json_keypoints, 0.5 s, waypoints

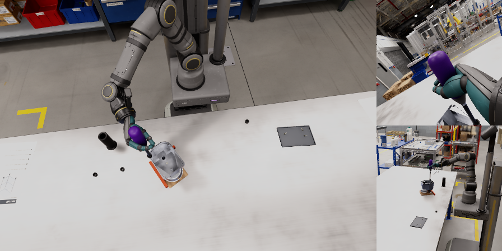R 502 -156 280, 44 86 -24, 89 -46 -3, 0, tips 14 38 103, 18 51 103, 4 41 104. Base. Camera 757 -41 870, -46 0 -89, 9 100 -4
{"arm": {"points": [449.0, -260.0, 308.6, 493.0, -151.6, 280.1, 510.7, -160.8, 279.5], "thumb": [13.5, 38.4, 102.9], "index": [17.8, 51.1, 103.5], "middle": [3.6, 41.1, 103.6]}, "base": [0.0, 0.0, 0.000]}

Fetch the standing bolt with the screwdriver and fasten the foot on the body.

{"arm": {"points": [449.3, -259.1, 312.0, 493.1, -150.6, 283.6, 510.8, -159.8, 282.9], "thumb": [12.1, 42.1, 101.6], "index": [17.7, 50.2, 103.8], "middle": [3.8, 40.0, 103.1]}, "base": [0.0, -0.2, 0.000]}
